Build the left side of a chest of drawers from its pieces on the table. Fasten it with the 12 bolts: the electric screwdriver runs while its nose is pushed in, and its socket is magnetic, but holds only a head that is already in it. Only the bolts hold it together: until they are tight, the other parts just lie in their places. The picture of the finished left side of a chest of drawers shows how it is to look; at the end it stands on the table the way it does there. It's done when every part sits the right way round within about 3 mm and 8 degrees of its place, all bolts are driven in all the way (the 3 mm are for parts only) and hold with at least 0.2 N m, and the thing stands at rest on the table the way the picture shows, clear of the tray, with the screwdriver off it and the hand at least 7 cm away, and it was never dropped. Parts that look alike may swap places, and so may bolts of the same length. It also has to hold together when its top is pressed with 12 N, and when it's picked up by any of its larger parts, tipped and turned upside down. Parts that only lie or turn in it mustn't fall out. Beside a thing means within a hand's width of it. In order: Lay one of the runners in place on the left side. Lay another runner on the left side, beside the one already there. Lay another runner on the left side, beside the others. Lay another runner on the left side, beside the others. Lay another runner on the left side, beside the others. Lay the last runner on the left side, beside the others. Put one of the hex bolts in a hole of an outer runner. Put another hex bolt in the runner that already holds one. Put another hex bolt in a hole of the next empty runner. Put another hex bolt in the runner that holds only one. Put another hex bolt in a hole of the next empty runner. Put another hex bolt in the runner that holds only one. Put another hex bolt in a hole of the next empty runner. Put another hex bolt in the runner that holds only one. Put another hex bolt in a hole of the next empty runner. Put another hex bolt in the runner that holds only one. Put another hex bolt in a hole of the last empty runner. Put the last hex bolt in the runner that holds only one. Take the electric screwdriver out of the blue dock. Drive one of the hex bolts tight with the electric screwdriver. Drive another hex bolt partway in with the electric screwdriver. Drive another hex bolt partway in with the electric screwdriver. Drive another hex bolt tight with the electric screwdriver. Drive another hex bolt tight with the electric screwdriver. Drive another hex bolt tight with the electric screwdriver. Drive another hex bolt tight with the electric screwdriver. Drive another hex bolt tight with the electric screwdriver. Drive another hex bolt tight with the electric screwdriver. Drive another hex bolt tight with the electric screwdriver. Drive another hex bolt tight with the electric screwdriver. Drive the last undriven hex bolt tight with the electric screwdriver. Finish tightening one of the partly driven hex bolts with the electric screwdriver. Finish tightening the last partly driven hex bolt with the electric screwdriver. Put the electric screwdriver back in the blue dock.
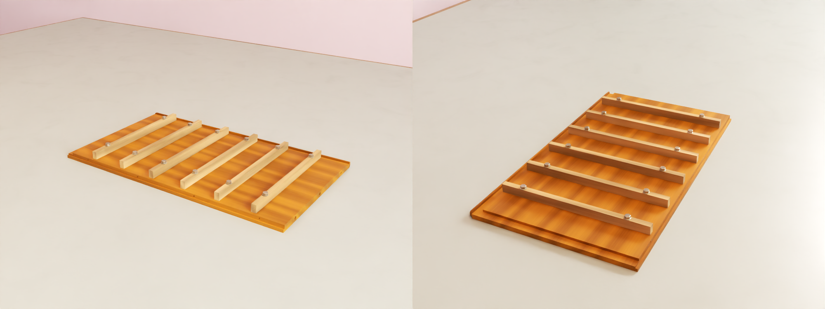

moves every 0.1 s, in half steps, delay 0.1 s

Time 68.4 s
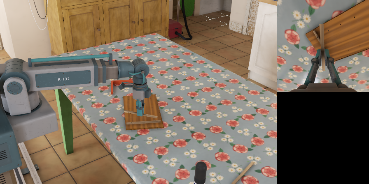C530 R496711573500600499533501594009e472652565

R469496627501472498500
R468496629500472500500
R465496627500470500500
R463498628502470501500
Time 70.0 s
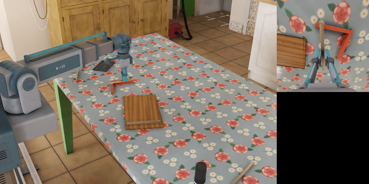C530 R474710657501600499468501595009e458652637

R480524574500484500500
R485532553500488500500
R493538534502492501500
R496538519
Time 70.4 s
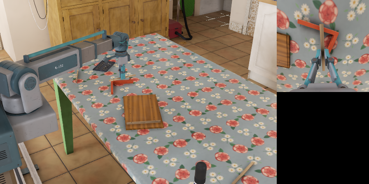C530 R470714670501600499459501591009e456655649

R499534509
R498522503
R500512500
hold
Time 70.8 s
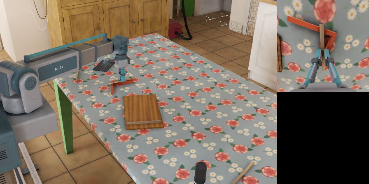C530 R470720672501600500457500590009e456660651

hold
hold
R500500500
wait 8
R500500500500500500514
R500500500500500500509
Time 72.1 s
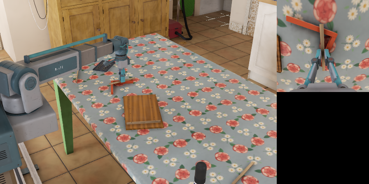C530 R470720672501600500457500590009e456660651

hold
hold
hold
R500500500504500501500
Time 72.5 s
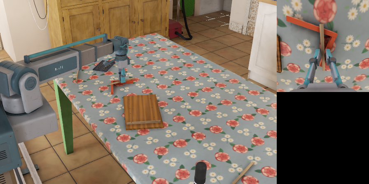C530 R470720672501600500457500590018e456660651

R501500498511500505500
R501500498519500508500
R503500500525500513500
R501502498531500515500
